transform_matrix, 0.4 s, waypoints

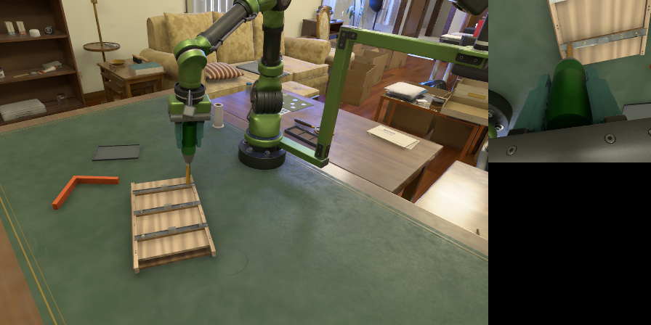R 329 36 949, -1 -12 -99, 90 -43 4, 38. Camera 721 629 1331, -60 -60 -53, -73 69 5
matrix: 0.427 0.904 -0.014 0.329 0.897 -0.425 -0.122 0.036 -0.116 0.040 -0.992 0.949; gripper: 0.038

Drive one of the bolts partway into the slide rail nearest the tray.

matrix: 0.427 0.904 -0.015 0.328 0.897 -0.425 -0.121 0.035 -0.116 0.038 -0.992 0.942; gripper: 0.028
